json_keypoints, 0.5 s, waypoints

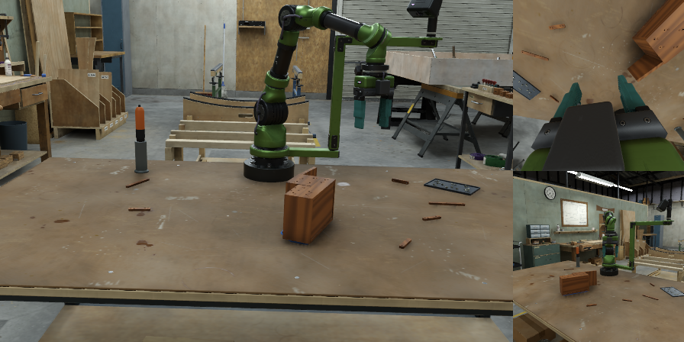R 325 262 244, 3 2 -100, 45 -89 0, 70. Camera 1688 -30 473, -97 -1 -26, -1 100 3
{"arm": {"points": [321.7, 259.9, 363.6, 305.2, 302.0, 243.7, 345.5, 221.5, 243.7]}}

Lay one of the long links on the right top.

{"arm": {"points": [298.4, 376.9, 260.8, 264.5, 408.5, 141.3, 342.5, 363.6, 141.2]}}
